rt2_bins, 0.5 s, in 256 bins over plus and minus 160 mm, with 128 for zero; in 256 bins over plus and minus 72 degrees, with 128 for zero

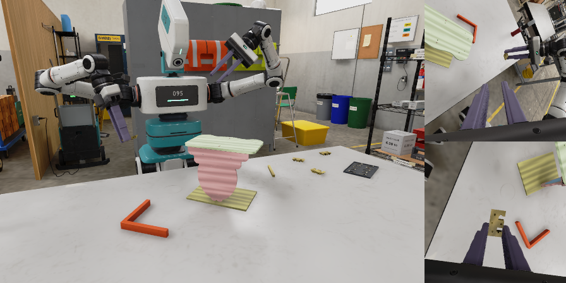R 475 -272 178, 29 25 -92, 91 22 35, 27. L 437 75 372, 7 -75 -66, -30 -64 71, 26. Base. Camera 1385 -324 409, -89 36 -27, 37 93 0

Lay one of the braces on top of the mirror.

0 125 207 172 132 111 158 255 128 128 128 128 128 128 204 128 128 128
